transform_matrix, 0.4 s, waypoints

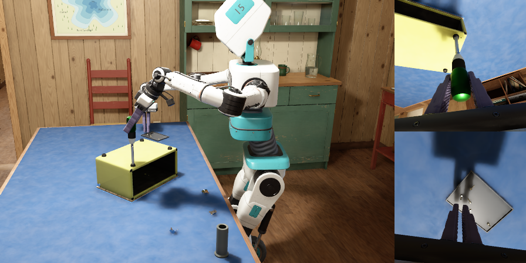R 605 -413 42, 1 6 -100, -99 13 0, 9. L 568 352 314, 54 -9 -84, 17 99 0, 38. Base. Camera 288 1880 829, 0 -95 -33, -100 -1 1
right matrix: -0.128 -0.992 0.007 0.605 -0.990 0.128 0.056 -0.413 -0.057 0.000 -0.998 0.042; gripper: 0.009
left matrix: -0.826 0.167 0.538 0.568 0.142 0.986 -0.088 0.352 -0.545 0.004 -0.838 0.314; gripper: 0.038
base: 0.000 0.000 0.000

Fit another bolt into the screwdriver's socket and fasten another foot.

left matrix: -0.825 0.167 0.539 0.569 0.142 0.986 -0.088 0.353 -0.547 0.004 -0.837 0.315; gripper: 0.000
